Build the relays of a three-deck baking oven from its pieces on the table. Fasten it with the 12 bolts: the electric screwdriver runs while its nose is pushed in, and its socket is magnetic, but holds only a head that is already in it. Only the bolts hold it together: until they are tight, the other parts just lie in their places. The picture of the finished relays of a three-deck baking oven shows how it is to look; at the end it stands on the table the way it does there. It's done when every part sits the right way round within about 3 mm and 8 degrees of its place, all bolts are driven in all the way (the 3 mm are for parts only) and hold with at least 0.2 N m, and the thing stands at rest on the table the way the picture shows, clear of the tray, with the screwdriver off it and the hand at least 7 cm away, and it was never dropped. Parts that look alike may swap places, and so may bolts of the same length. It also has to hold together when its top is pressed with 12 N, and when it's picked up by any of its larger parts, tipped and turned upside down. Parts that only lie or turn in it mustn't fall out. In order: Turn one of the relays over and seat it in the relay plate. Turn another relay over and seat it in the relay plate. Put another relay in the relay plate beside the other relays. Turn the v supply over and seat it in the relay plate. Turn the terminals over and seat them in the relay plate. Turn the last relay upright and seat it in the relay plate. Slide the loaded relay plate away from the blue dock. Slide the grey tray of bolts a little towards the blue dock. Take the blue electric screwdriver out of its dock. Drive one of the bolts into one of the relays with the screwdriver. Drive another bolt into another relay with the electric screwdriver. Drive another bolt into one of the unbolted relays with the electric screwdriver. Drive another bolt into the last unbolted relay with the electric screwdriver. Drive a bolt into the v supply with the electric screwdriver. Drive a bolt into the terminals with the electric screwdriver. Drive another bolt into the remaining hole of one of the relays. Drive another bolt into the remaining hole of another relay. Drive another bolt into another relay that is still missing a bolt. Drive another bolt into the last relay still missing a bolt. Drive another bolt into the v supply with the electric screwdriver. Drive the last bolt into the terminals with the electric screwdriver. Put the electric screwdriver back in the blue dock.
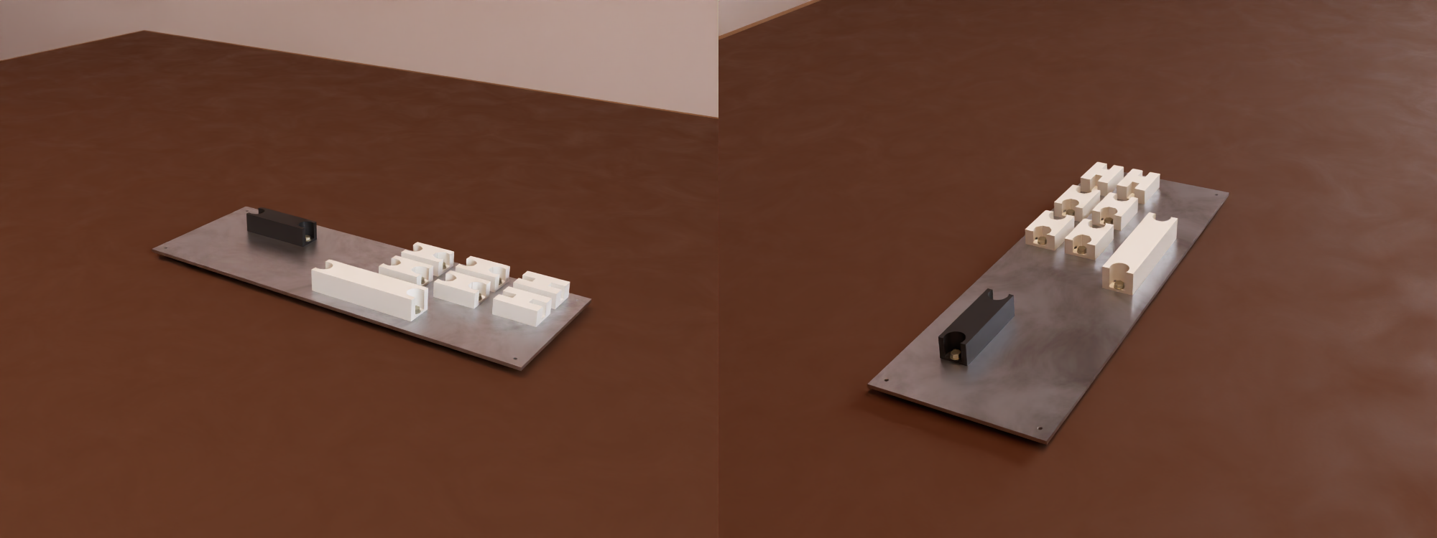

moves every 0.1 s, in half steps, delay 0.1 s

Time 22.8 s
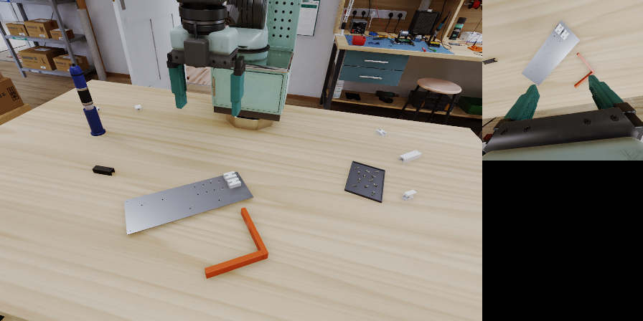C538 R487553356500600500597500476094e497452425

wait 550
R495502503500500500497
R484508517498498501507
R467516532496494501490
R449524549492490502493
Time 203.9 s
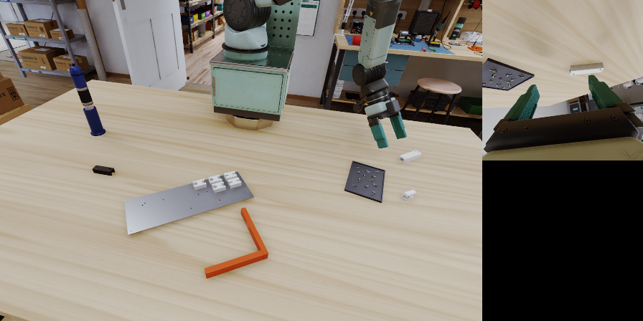C538 R627607415536574444584500554094e577488434

R565516503493514496500
R537518500495508497500
R515510500498504499500
hold
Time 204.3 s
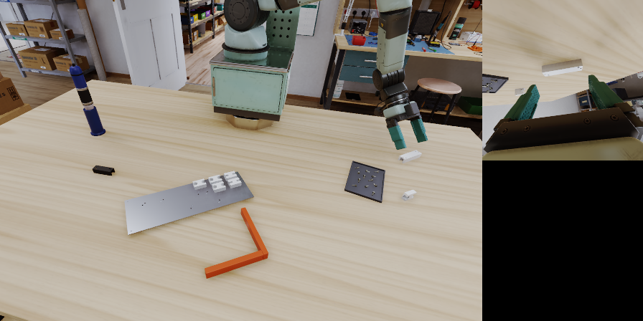C538 R641610416531570436590500544094e585497442

hold
hold
hold
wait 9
R501514498
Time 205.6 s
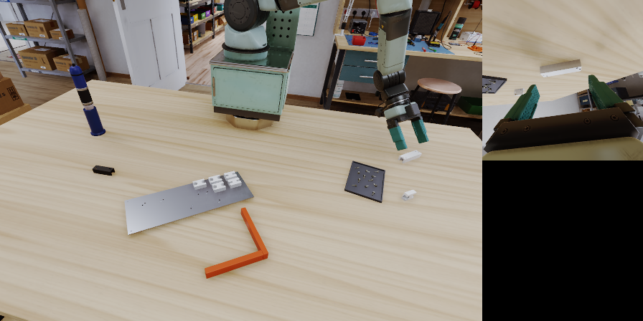C538 R642610416531570435590500543094e586498442

R502532493500498500500
R502534493
R499528498
R500520500
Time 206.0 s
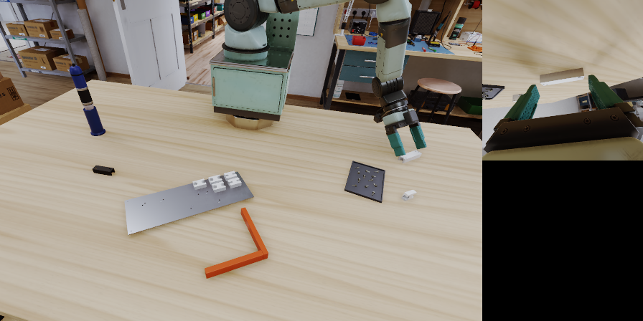C538 R642616415531570435590500544094e587502441

R500516500
R500508500
R500504500
hold
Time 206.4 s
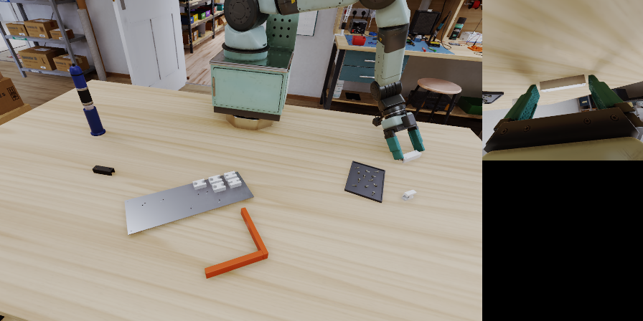C538 R642618415532569435590500544094e588505441

R500500500500500500473
hold
hold
hold
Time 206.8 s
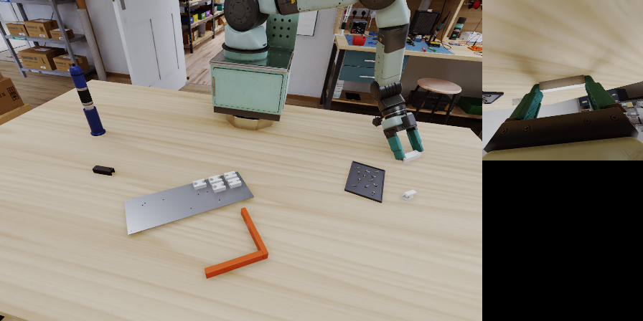C538 R642618414532569435590500544081e588505441

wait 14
R500488500
R500464500
R503448497504498499500
R515446488513494494500
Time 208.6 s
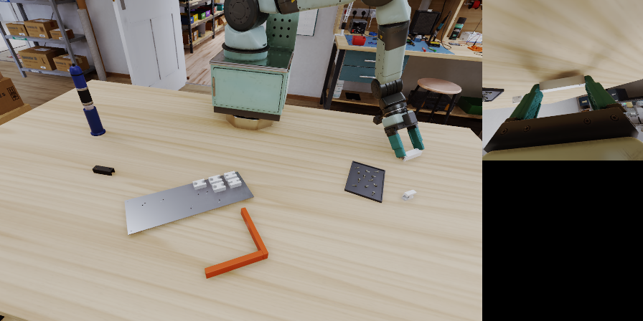C538 R642615415532569435590500544081e587502441

R525458479522490490500
R533480475527488486500
R530498471530486488500
R521502470532484489500
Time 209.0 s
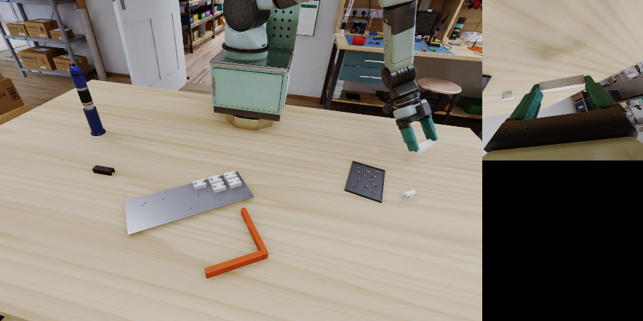C538 R647607411540576448586488549081e580493434

R511502470532484489500
R501502467531484492500
R489504466532484496500
R474504465533482499500
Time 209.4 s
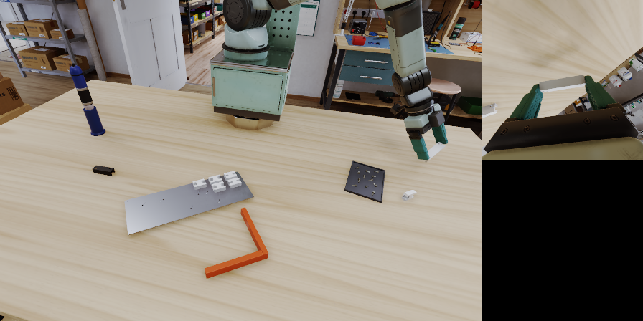C538 R650607404550582472579470553081e571494422

R459504463532482504500
R447502463531484508500
R432500464530484513500
R416502465529486515500
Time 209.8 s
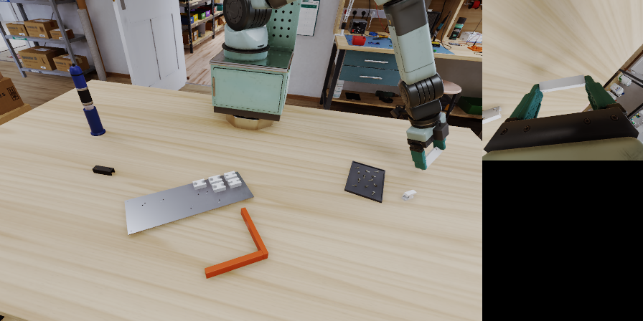C538 R642608396550586499573458555081e568492420

R406504465527488517500
R404504466524488520500e489512482
R402502468520490521500
R402502473518492522500
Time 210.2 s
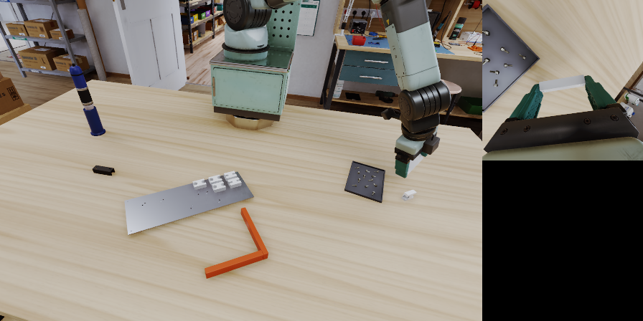C538 R622608388538590521573457553081e565493416

R400504473518494522500
R400504473519494524500
R400502475517496524500
R399502477515498525500e487518483
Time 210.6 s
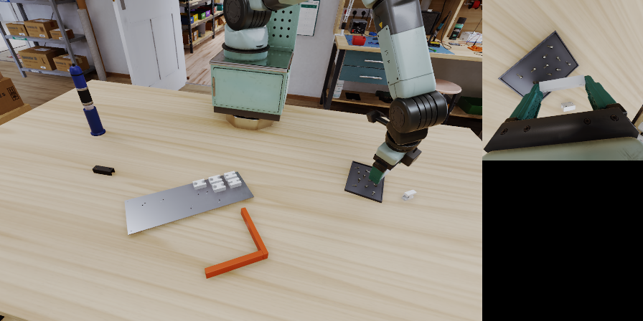C538 R600608382521591535577462551081e561496411

R397504478513498524500
R400504481513498524500
R398504482513500525500
R398504484514500527500
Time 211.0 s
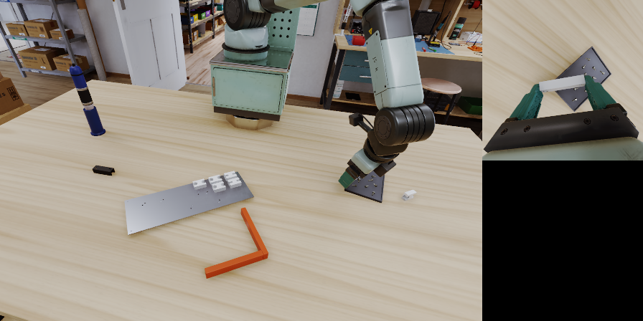C538 R578609377504589545582471549081e557500407

R401502485513500525500e489532482
R398502484512502528500
R398502484512502528500
R395504487514502527500
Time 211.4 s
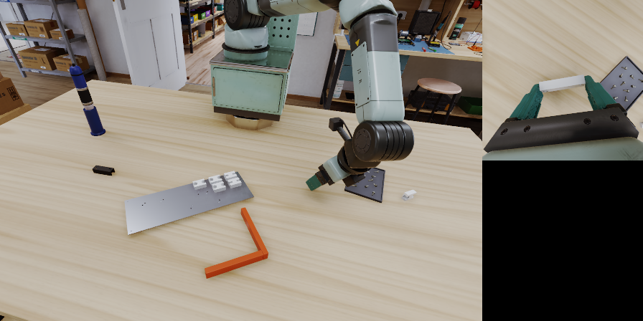C538 R556609373487584553587484546081e554506403

R400508490513502525500
R414516490511502524500
R436524492509502518500
R468532496
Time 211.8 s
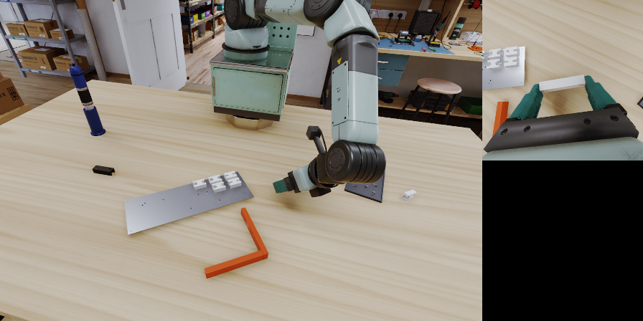C538 R534611370473575561590497544081e548516398

R491534498
R500528500
R502518499
hold
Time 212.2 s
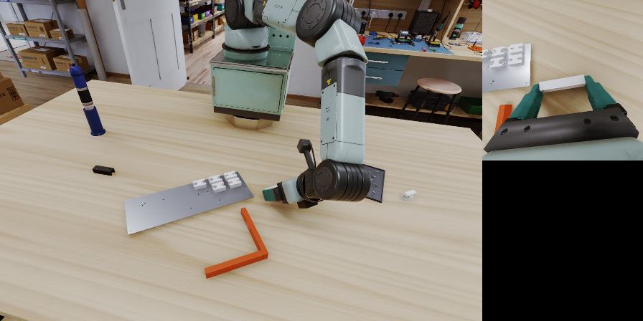C538 R530618370470572563590500543081e546523396

R500502500
hold
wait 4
R500502500501500502514
R500502500501500502503
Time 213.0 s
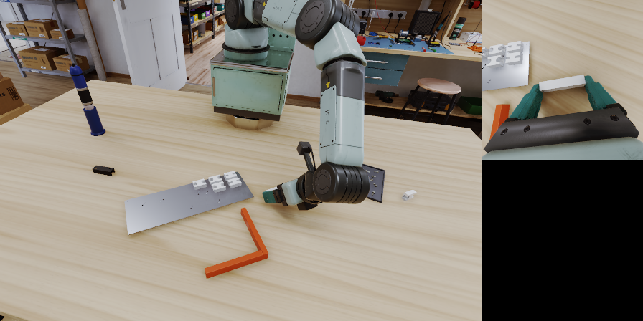C538 R530619370470572563590499543081e546524396

hold
R500500500
hold
hold
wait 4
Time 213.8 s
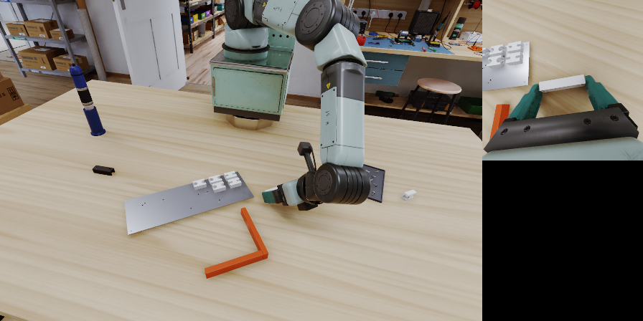C538 R530619370470572563590500543084e546525396

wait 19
R500482500
R500454500e512460507
R496436499496500499500
R487432497492500500505
R467450492484500500500
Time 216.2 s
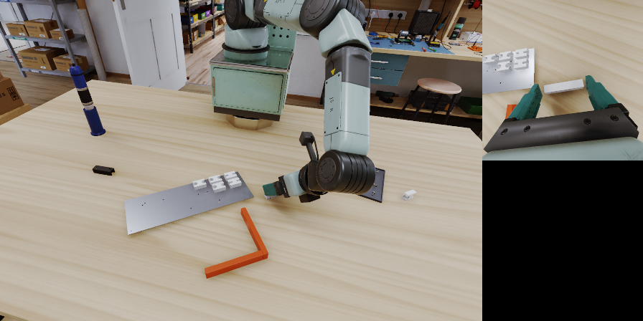C538 R530611370470573562590500543084e548517397

R444480486473498499500
R436500486465498499500
R441506487462498498500
R449506489462496496500
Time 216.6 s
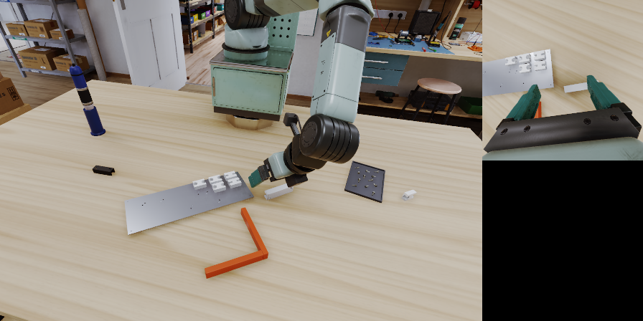C538 R520605367470583547590508543089e547501400

R456506489464494495500e496450518
R465504493465494493500
R476504494464494491500
R486504495464494489500
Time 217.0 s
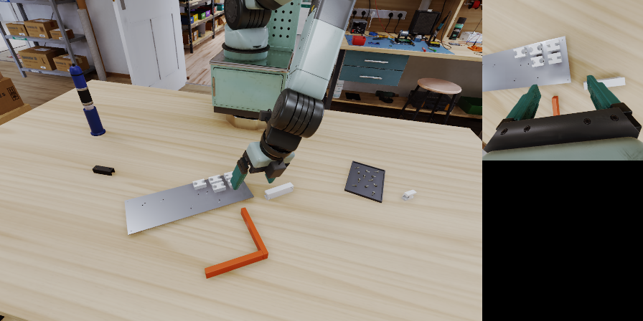C538 R510606365473594521589516543089e545490403

R496506499465492486505
R504504501467492484500
R513502503468494482503
R520502505468494482500
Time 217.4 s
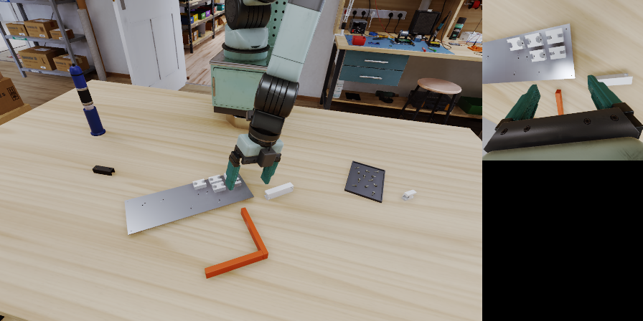C538 R508607365482598495589518543094e536479405

R525502508468494480500
R531500508469496477500
R537500509471496477500
R540500510473496476500
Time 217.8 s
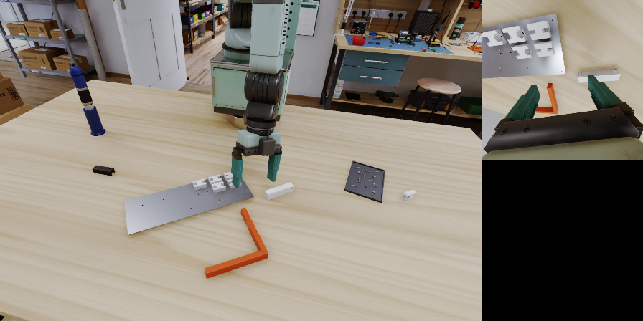C538 R513608367498596471589515542092e511473404

R541498514472496474500
R543498515472496472500
R544500517474496472500
R537508515479498475500
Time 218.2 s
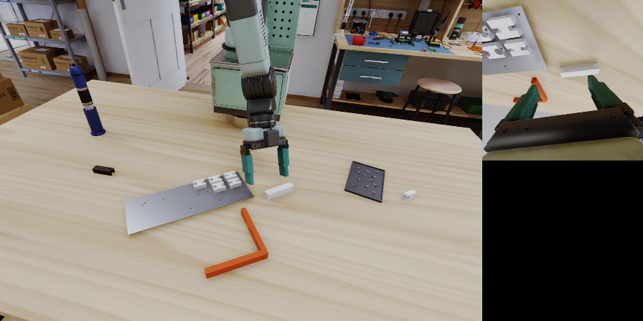C538 R522608370515587452590508543092e490478402

R528518511483498482500
R517516508491498488500
R507508504497500495500
hold
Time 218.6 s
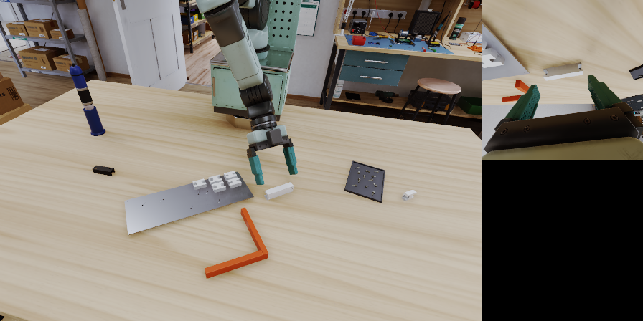C538 R528610372527577443590500544092e479490399

R500502500
hold
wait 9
R500504500
R503520497500498500500
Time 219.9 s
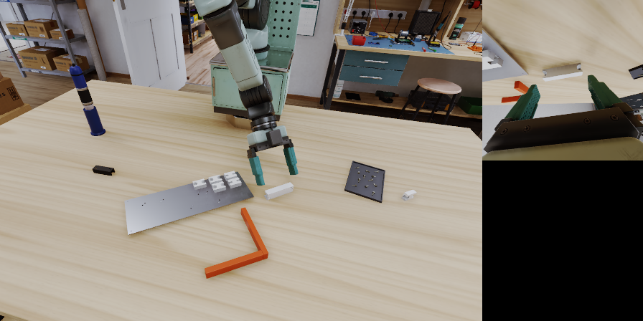C538 R528610372527577442590500543092e479491399

R505536497
R504534499
R502524499
R500516500
